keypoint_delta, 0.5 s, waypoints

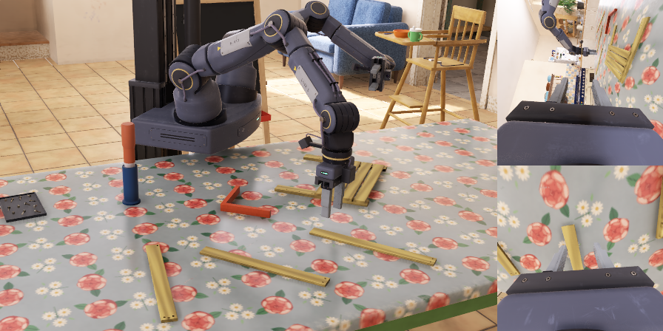R 211 621 1358, -1 100 0, 55 0 83, 52. L 421 465 2035, -33 1 -94, 0 100 1, 46. Base. Camera 1446, 1 36 93, 100 -2 0

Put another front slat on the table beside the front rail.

R496527476505500497495501503 L500500500500499500500499500 B500500500
